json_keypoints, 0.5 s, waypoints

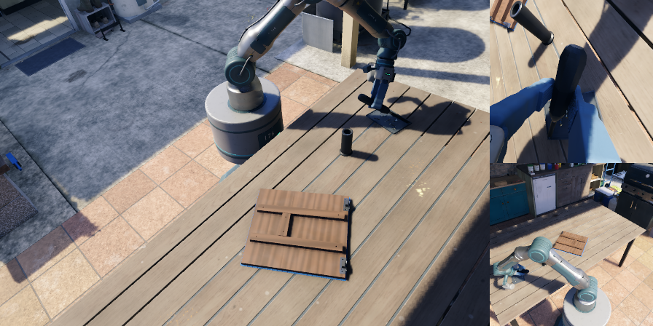R 498 251 830, 14 -56 -82, -63 58 -51, 29. Base. Camera 1053 -800 1770, -57 40 -72, 69 71 -15
{"arm": {"points": [481.0, 318.1, 927.5, 513.5, 236.8, 841.9, 482.6, 265.2, 817.1]}, "base": [0.0, 0.0, 0.000]}

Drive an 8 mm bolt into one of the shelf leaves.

{"arm": {"points": [489.2, 313.7, 934.5, 504.5, 247.6, 835.0, 491.9, 260.5, 826.4]}}
